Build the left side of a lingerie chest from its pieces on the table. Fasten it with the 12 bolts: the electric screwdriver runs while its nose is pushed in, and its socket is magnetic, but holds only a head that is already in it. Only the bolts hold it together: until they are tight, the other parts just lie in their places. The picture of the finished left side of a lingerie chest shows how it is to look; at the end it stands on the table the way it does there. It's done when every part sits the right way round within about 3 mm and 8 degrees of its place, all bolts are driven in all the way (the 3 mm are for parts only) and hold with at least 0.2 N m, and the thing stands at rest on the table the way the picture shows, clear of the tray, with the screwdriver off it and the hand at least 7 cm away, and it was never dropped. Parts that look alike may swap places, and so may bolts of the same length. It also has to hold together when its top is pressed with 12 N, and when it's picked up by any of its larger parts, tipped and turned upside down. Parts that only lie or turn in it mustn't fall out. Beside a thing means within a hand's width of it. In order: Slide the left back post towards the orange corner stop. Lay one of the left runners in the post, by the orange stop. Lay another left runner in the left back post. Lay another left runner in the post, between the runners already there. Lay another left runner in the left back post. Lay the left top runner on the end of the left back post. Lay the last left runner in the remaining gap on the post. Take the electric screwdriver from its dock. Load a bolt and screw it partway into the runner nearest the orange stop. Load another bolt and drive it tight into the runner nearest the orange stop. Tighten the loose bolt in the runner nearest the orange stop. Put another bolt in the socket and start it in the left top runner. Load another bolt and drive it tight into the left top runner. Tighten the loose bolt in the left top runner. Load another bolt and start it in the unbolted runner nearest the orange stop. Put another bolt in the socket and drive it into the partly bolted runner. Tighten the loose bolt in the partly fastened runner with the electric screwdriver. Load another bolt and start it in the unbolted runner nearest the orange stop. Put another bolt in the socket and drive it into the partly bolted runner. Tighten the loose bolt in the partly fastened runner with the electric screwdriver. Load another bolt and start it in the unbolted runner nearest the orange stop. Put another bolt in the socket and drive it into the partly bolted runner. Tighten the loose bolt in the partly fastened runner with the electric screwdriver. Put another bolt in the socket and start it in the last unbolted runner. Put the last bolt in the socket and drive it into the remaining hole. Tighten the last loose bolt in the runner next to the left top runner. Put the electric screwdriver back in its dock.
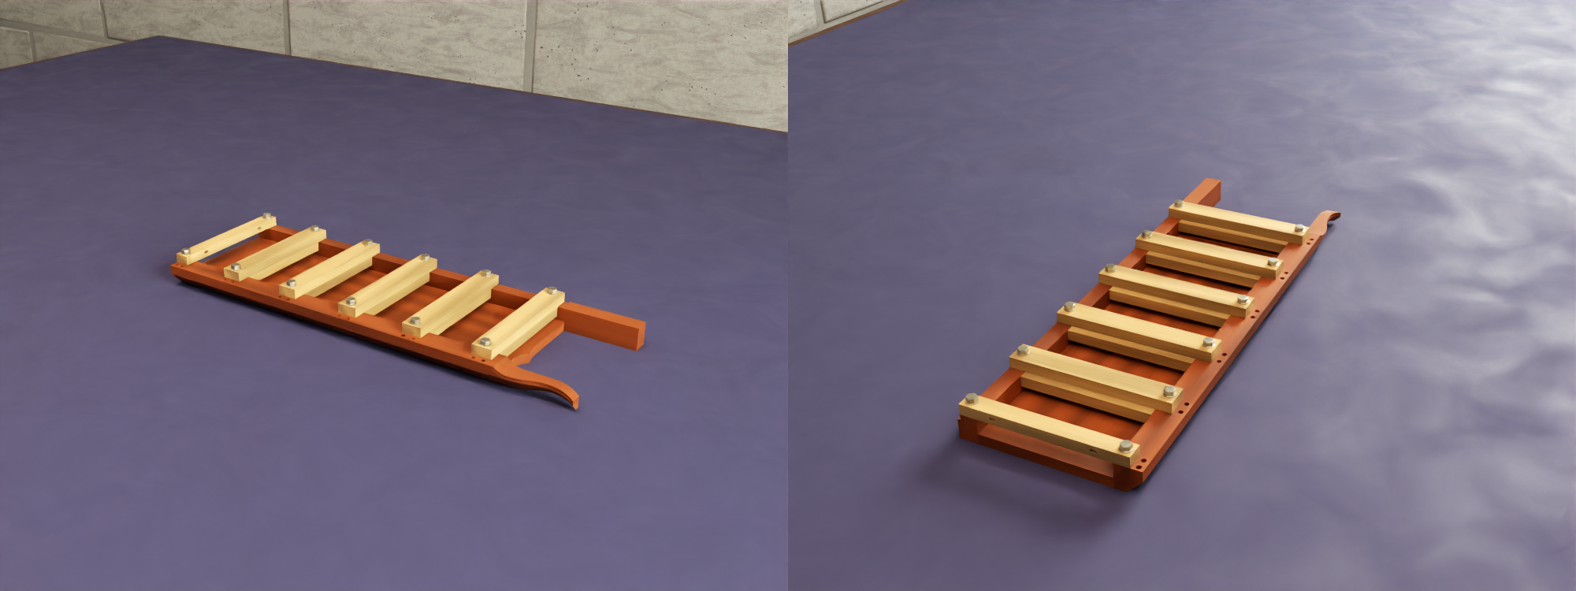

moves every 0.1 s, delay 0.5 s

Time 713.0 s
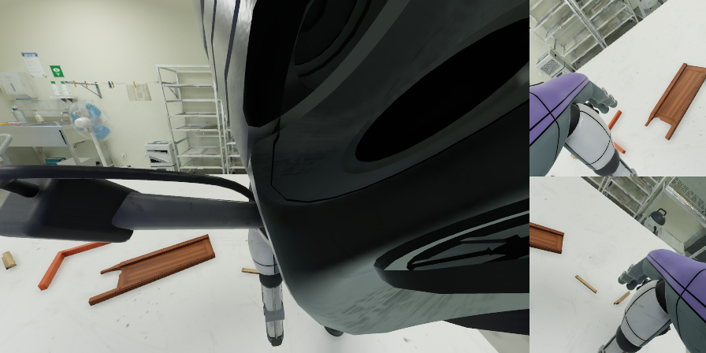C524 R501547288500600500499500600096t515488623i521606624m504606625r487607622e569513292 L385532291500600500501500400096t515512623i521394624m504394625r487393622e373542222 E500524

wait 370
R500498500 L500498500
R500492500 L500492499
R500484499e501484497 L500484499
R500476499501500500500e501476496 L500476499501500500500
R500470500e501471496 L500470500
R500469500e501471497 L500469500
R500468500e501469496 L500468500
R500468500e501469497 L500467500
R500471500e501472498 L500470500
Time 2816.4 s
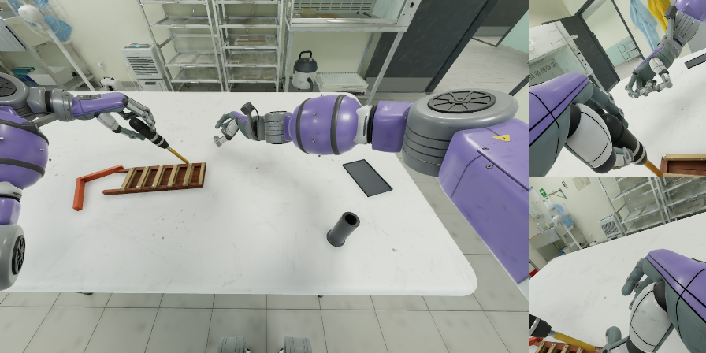C551 R462586362413549491489500599028t516517607i516577607m506543574r490540566e563540300 L420575351541589518428544447021t515475624i524438625m505439626r490457556e398568266 E500550

hold
hold
Li498509497
hold
hold
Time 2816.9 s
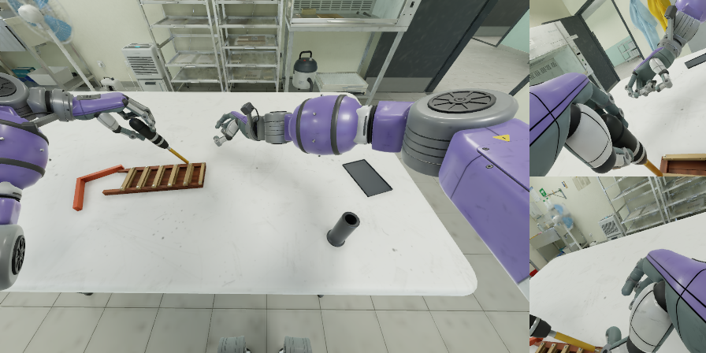C551 R462586362413549491489500599028t516517607i516577607m506543574r490540566e563540300 L420575351541589518428544447021t515475624i524438625m506439625r490457556e398568266 E500550

Lt502479494
hold
hold
hold
Lt501478494
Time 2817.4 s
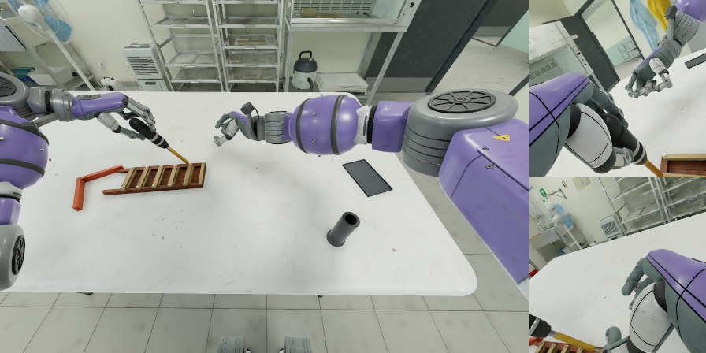C551 R462586362413549491489500599028t516517607i516577607m506543574r490540566e563540300 L420575351541589518428544447021t515475624i524438625m506439625r490457556e398568266 E500550

hold
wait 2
Lm500511495
Lt500478494
hold
hold
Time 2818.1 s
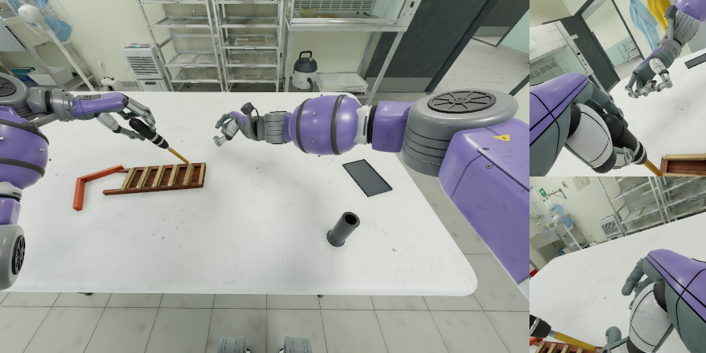C551 R462586362413549491489500599028t516517607i516577607m506543574r490540566e563540300 L420575351541589518428544447022t515475624i523438625m506439625r490457556e398568266 E500550

Lt501478494
hold
hold
hold
hold
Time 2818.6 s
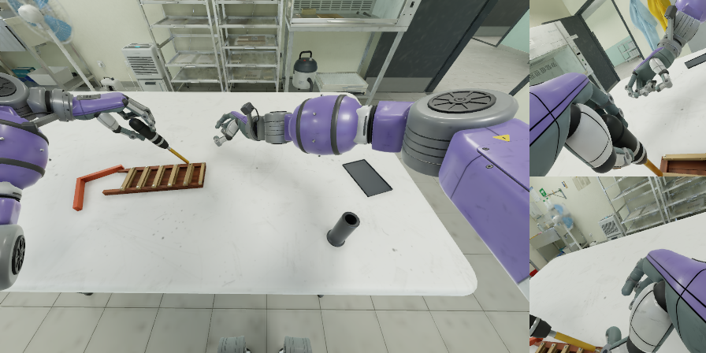C551 R462586362413549491489500599028t516517607i516577607m506543574r490540566e563540300 L420575351541589518428544447022t515475624i523438625m506439625r490457556e398568266 E500550

hold
hold
hold
hold
hold
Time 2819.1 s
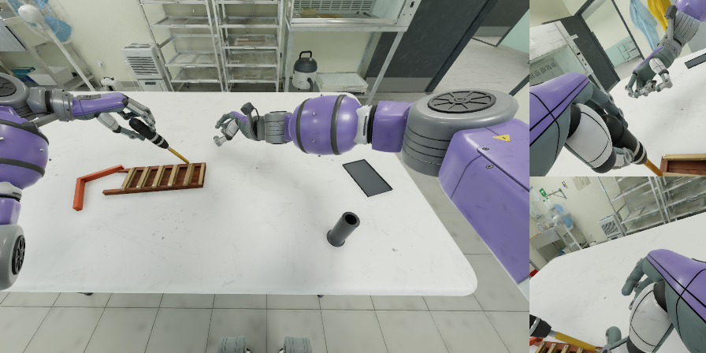C551 R462586362413549491489500599028t516517607i516577607m506543574r490540566e563540300 L420575351541589518428544447022t515475624i523438625m506439625r490457556e398568266 E500550

hold
hold
hold
L500498500
L500496499
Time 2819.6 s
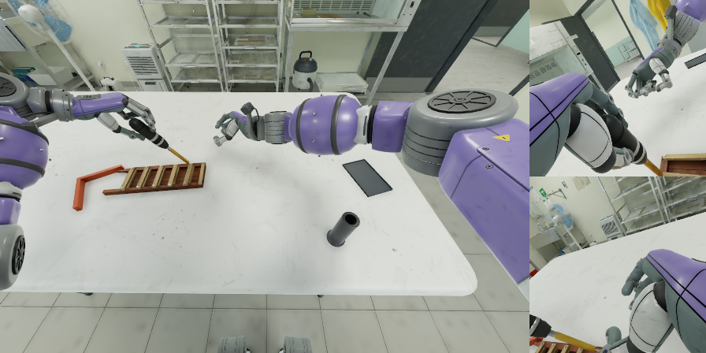C551 R462586362413549491489500599028t516517607i516577607m506543574r490540566e563540300 L420575351541589518428544447022t515475624i523438625m506439625r490457556e398568266 E500550

Lt502478494
L500498500
hold
hold
hold
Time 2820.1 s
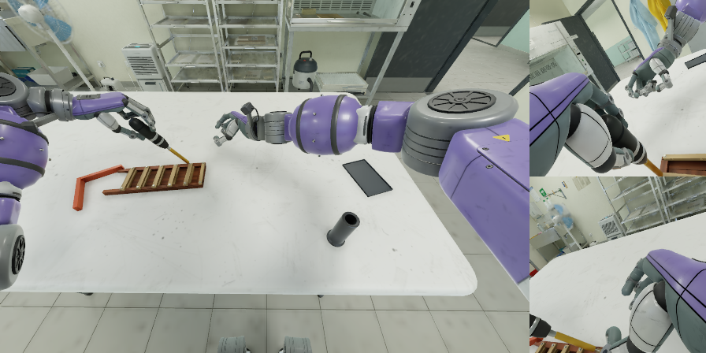C551 R462586362413549491489500599028t516517607i516577607m506543574r490540566e563540300 L420574351541589518428544447022t515475624i523438625m506439625r490457556e398568266 E500550

hold
hold
hold
hold
hold
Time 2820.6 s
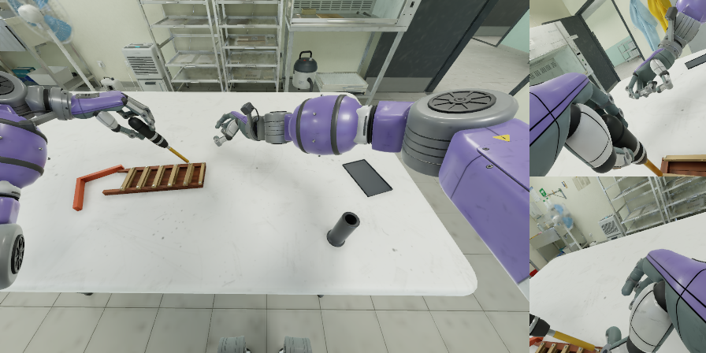C551 R462586362413549491489500599028t516517607i516577607m506543574r490540566e563540300 L420574351541589518428544447022t515475624i523438625m506439625r490457556e398568266 E500550

hold
hold
hold
hold
hold
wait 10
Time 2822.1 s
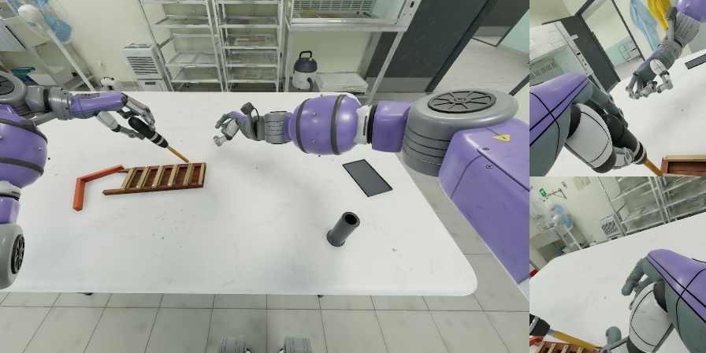C551 R462586362413549491489500599028t516517607i516577607m506543574r490540566e563540300 L420574351541589518428544447022t515475624i523438625m506439625r490457556e398568266 E500550

hold
Lt501478494
hold
hold
hold
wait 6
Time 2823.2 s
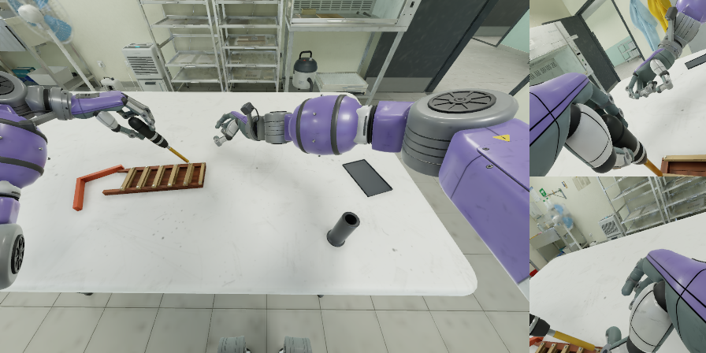C551 R462586362413549491489500599028t516517607i516577607m506543574r490540566e563540300 L420574351541589518428544447022t515475624i523438625m506439625r490457556e398568266 E500550

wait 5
L500498499
L499498499
L499499499
hold
L500502500
L500503500
hold
hold
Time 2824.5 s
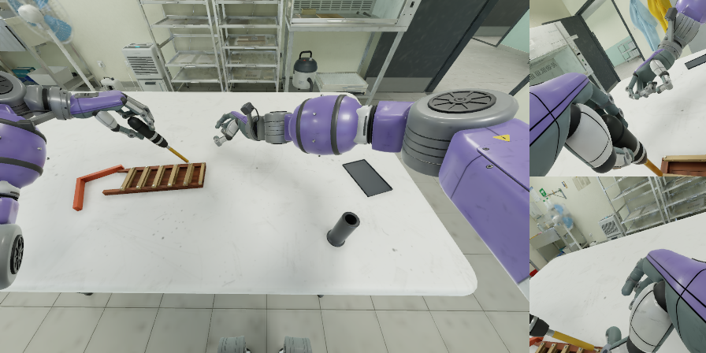C551 R462586362413549491489500599028t516517607i516577607m506543574r490540566e563540300 L420574351541589518428544447022t515475624i523438625m506439625r490457556e397568266 E500550

hold
Li499508498
hold
hold
hold
Li499509497
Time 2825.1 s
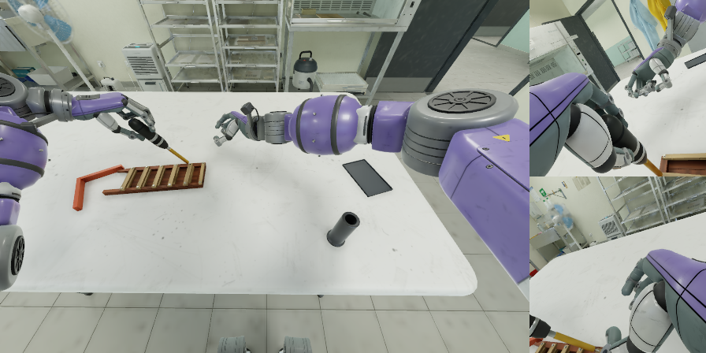C551 R462586362413549491489500599028t516517607i516577607m506543574r490540566e563540300 L420575351541589518428544447022t515475624i523438625m506439625r490457556e398568266 E500550

hold
hold
hold
hold
hold
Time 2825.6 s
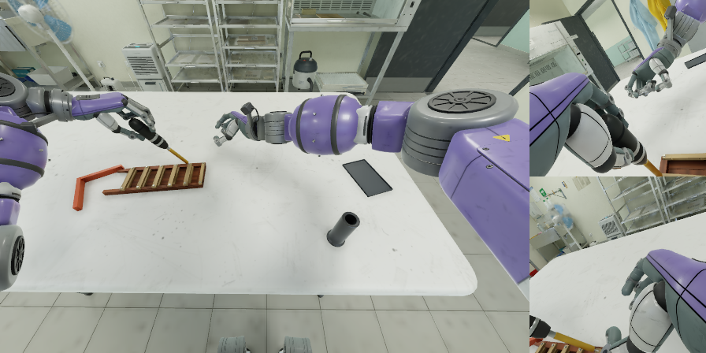C551 R462586362413549491489500599028t516517607i516577607m506543574r490540566e563540300 L420575351541589518428544447022t515475624i524438625m506439625r490457556e398568266 E500550

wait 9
Lt502478493
hold
hold
Lt502478494
hold
hold
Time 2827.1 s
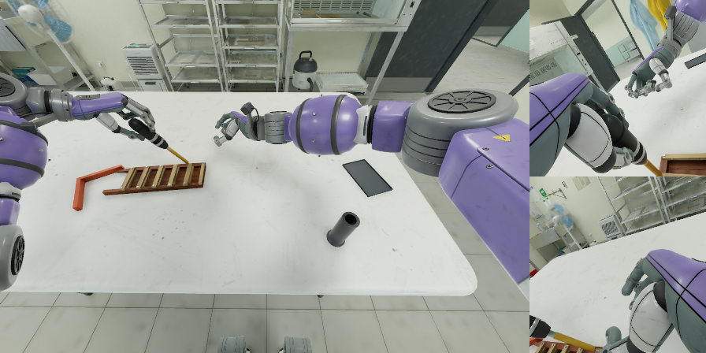C551 R462586362413549491489500599028t516517607i516577607m506543574r490540566e563540300 L420575351541589518428544447021t515475624i525438625m506439625r490457556e398568266 E500550

hold
hold
hold
hold
hold
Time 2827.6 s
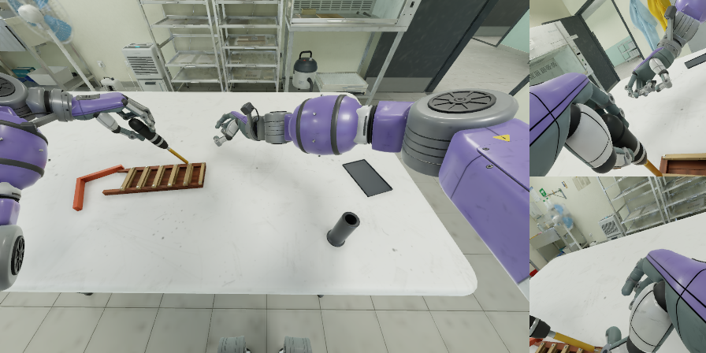C551 R462586362413549491489500599028t516517607i516577607m506543574r490540566e563540300 L420575351541589518428544447021t515475624i525438625m506439625r490457556e398568266 E500550

hold
hold
hold
hold
Li498509497
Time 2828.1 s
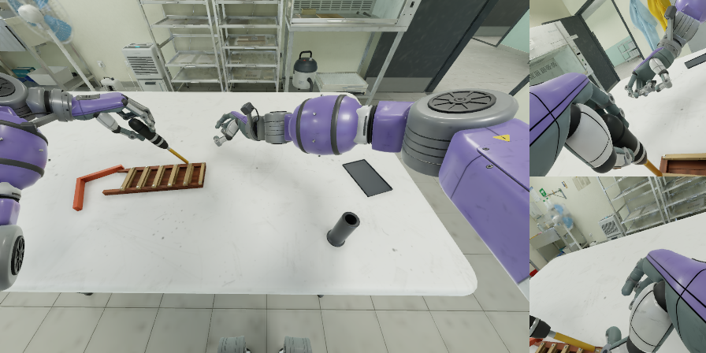C551 R462586362413549491489500599028t516517607i516577607m506543574r490540566e563540300 L420575351541589518428544447021t515475624i525438625m506439625r490457556e398568266 E500550

hold
L503498502499500502500
L509495506496500506500
L516492510494500510500
L519492512493500511500
L519494513493500511500
L518496512493500511500
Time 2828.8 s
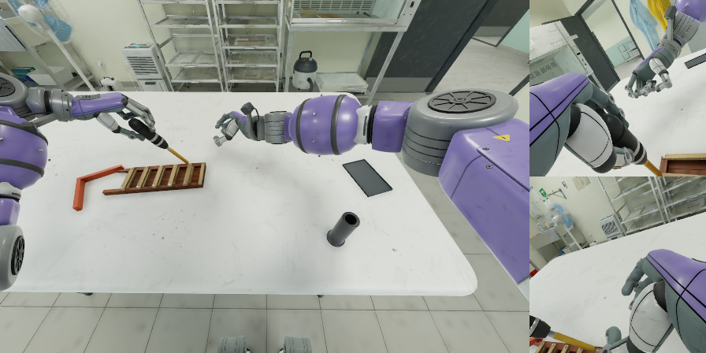C551 R462586362413549491489500599028t516517607i516577607m506543574r490540566e563540300 L420575351541589518427544447021t515475624i524438625m506439625r490457556e398568266 E500550

L519498512493500511500
L519499512493500511500
L515499510494500510500
L508499506
L502499502
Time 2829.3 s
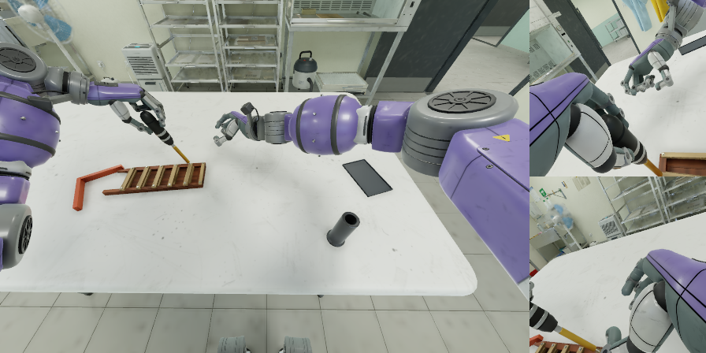C551 R461586362413549491489500599028t516517607i516577607m506543574r490540566e563540300 L427572356525597507421524443021t515475624i524438625m506439625r490457556e402561276 E500550

hold
hold
hold
hold
hold
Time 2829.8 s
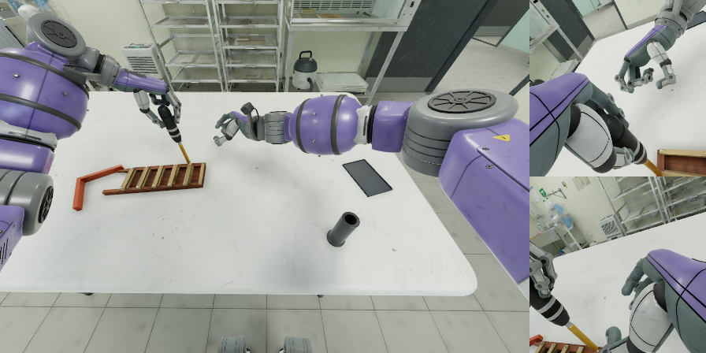C551 R462586362413549491489500599028t516517607i516577607m506543574r490540566e563540300 L433572360510599498419507442021t515475624i524438625m506439625r490457556e407556283 E500550

hold
hold
hold
hold
hold
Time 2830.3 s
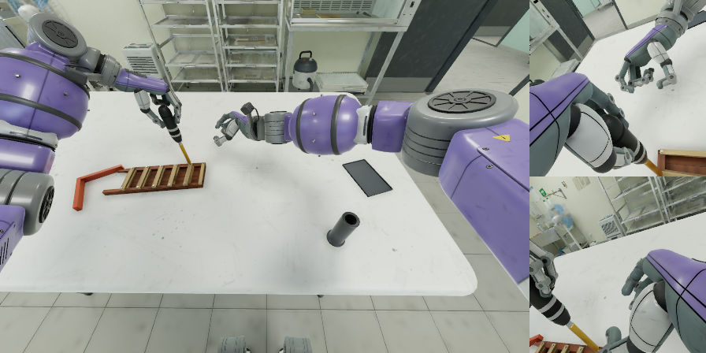C551 R461586362413549491489500599028t516517607i516577607m506543574r490540566e563540300 L433572360510599498419507442021t515475624i524438625m506439625r490457556e407556283 E500550

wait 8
Lt502478493
hold
hold
hold
hold
Lt502478494
hold
hold
hold
hold
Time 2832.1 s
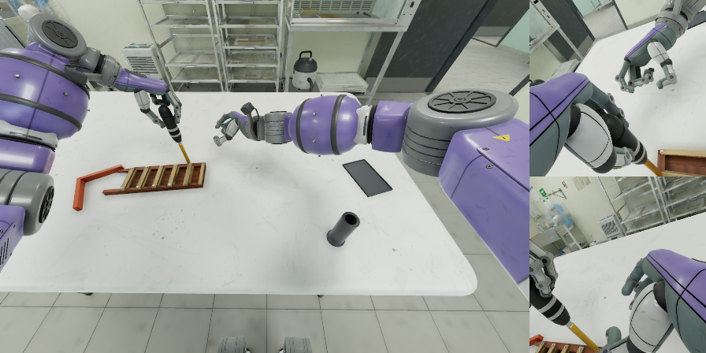C551 R462586362413549491489500599028t516517607i516577607m506543574r490540566e563540300 L433572360511599498419507442021t516475624i524438625m506439625r490457556e407556283 E500550

hold
hold
hold
hold
hold
hold
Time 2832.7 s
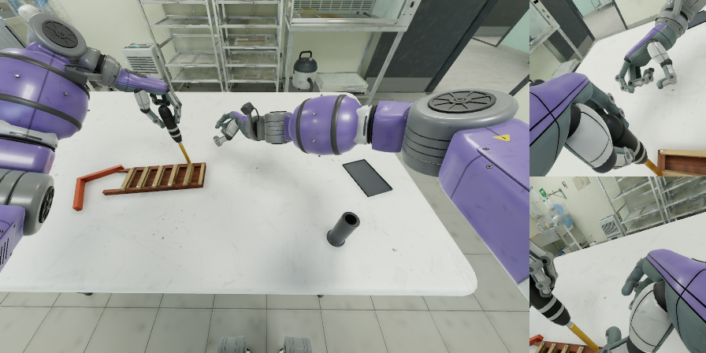C551 R462586362413549491489500599028t516517607i516577607m506543574r490540566e563540300 L433572360511599498419507442021t516475624i524438625m506439625r490457556e407556283 E500550

hold
hold
Li498510497
hold
L500499499
hold
hold
L500501500
L500502500
L500502500
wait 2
Lm500510496
hold
Lt501478494
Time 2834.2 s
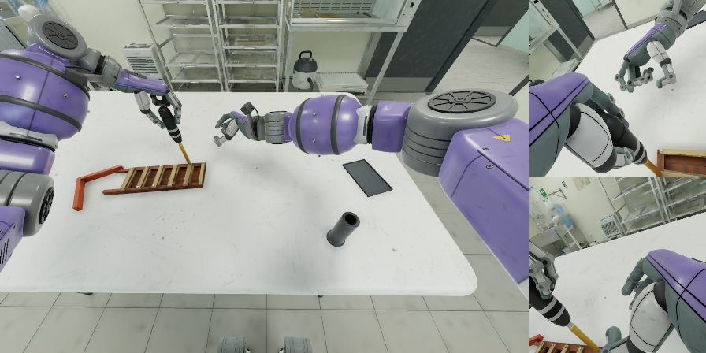C551 R462586362413549491489500599028t516517607i516577607m506543574r490540566e563540300 L433573360511599498419507442021t516475624i524438625m506439625r490457556e407556283 E500550

hold
Lm499511495
hold
hold
L500501500
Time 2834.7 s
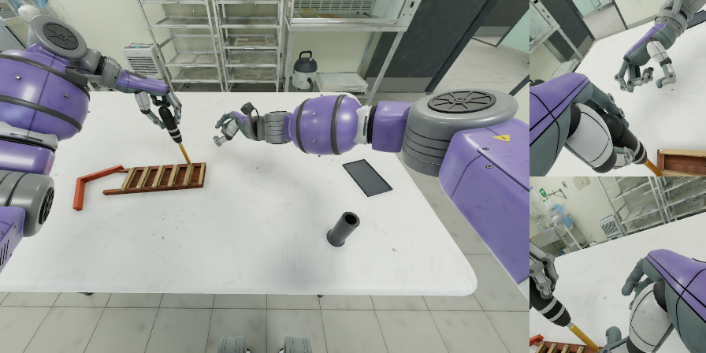C551 R462586362413549491489500599028t516517607i516577607m506543574r490540566e563540301 L433573360511599498419507442021t516475624i524438625m507439626r490457556e407556283 E500550

hold
hold
hold
hold
hold
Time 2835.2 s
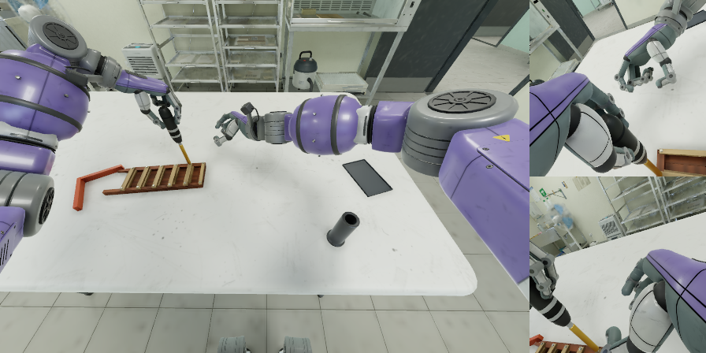C551 R462586362413549491489500599028t516517607i516577607m506543574r490540566e563540301 L433573360510599498419507442021t516475625i524438625m506439625r490457556e407556283 E500550

hold
hold
hold
hold
hold
hold
hold
hold
Lm500510496
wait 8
L500499500
L500497500
L500497500
L500496499
Lm499511495
hold
L500501500
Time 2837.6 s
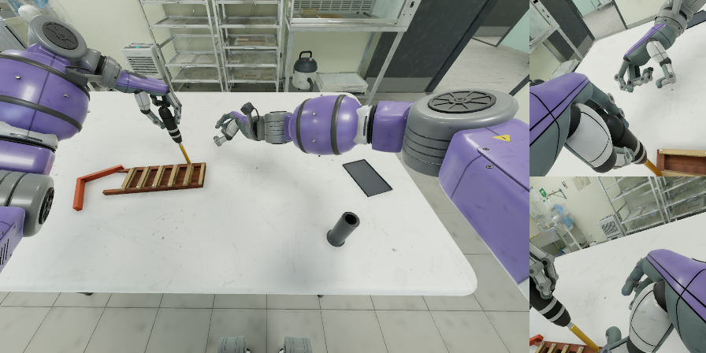C551 R461586362413549491489500599028t516517607i516577607m506543574r490540566e563540301 L433573360510599498419507442021t516475625i524438625m506439626r490457556e407556283 E500550

L500503500
L500503500
L500501500
Li497511496
hold
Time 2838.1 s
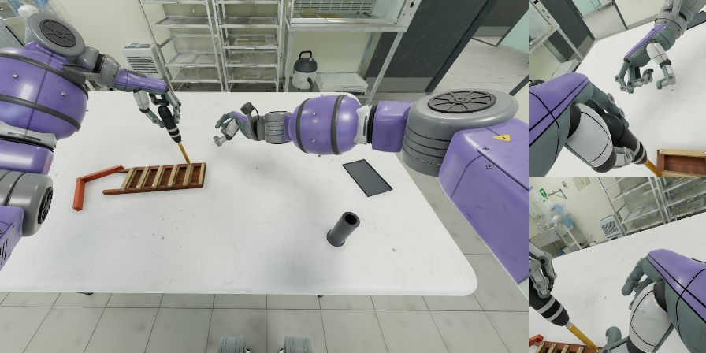C551 R462586362413549491489500599028t516517607i516577607m506543574r490540566e563540300 L433572360510599498419507442021t515475625i524438625m506439626r490457556e407556283 E500550

hold
hold
hold
Lm500510496
hold
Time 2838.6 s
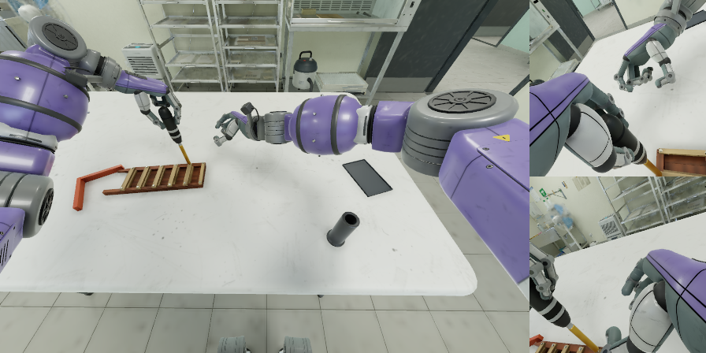C551 R462586362413549491489500599028t516517607i516577607m506543574r490540566e563540301 L433573360511599498419507442021t515475625i524438625m506439626r490457556e407556282 E500550

hold
hold
hold
hold
hold
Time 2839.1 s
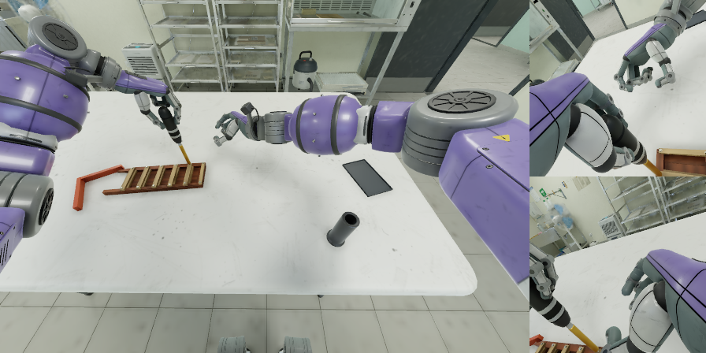C551 R462586362413549491489500599028t516517607i516577607m506543574r490540566e563540301 L433573360510599498419507442021t515475625i523438625m506439626r490457556e407556282 E500550

Lt501478493
hold
hold
hold
Lt501478494
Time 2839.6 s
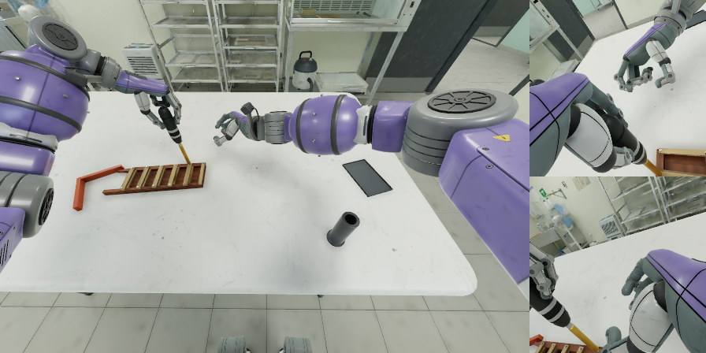C551 R462586362413549491489500599028t516517607i516577607m506543574r490540566e563540301 L433573360510599498419507442021t515475625i523438625m506439626r490457556e407556282 E500550

hold
hold
hold
Li499510497
hold
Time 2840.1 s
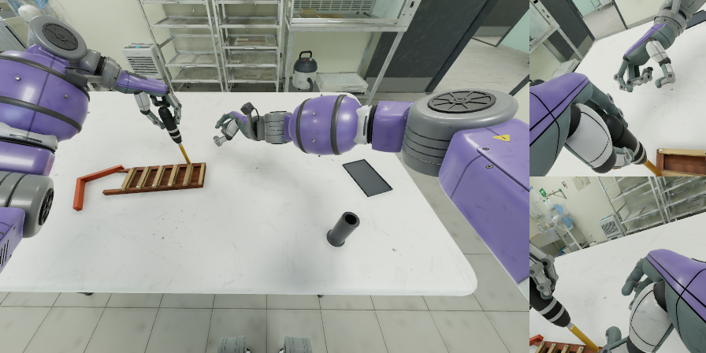C551 R462586362413549491489500599028t516517607i516577607m506543574r490540566e563540300 L433573360511599498419507442021t515475624i523438625m506439626r490457556e407556282 E500550

hold
hold
hold
hold
Li498510496
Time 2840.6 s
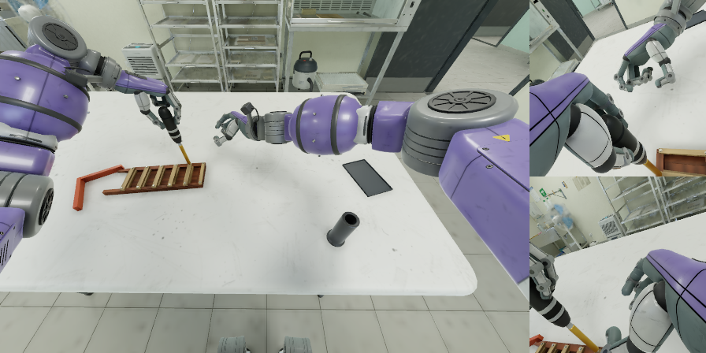C551 R462586362413549491489500599028t516517607i516577607m506543574r490540566e563540301 L433573360510599498419507442021t515475624i524438625m506439626r490457556e407556282 E500550

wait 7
L500501501
L500503501
L500504500
L500505500
hold
L500505500
hold
Lm500511495
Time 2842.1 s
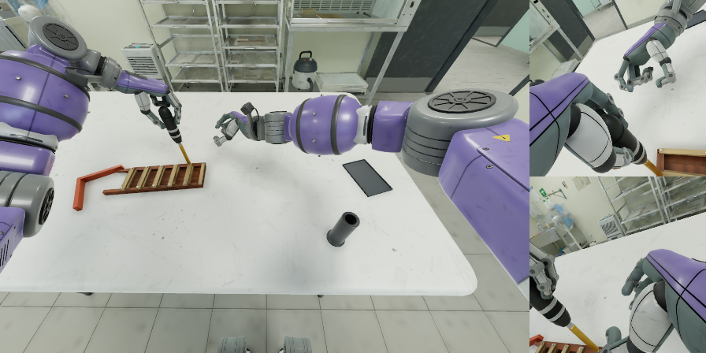C551 R462586362413549491489500599028t516517607i516577607m506543574r490540566e563540301 L433573360510599498419507442021t515475624i524438625m506439626r490457556e407557282 E500550

hold
hold
L499501500
L499499500
hold
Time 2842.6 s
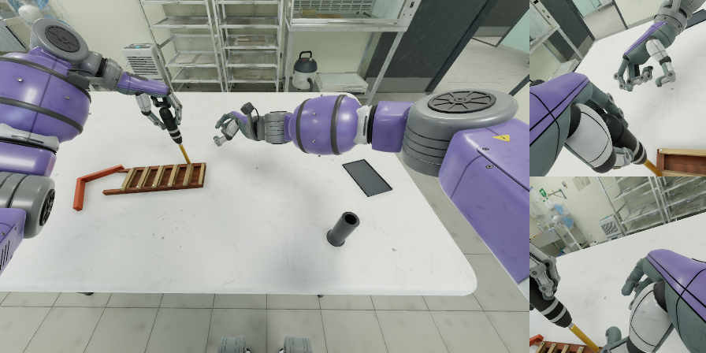C551 R462586362413549491489500599028t516517607i516577607m506543574r490540566e563540301 L433574360511599498419508442021t515475624i524438625m506439626r490457556e407557282 E500550

hold
hold
hold
hold
hold
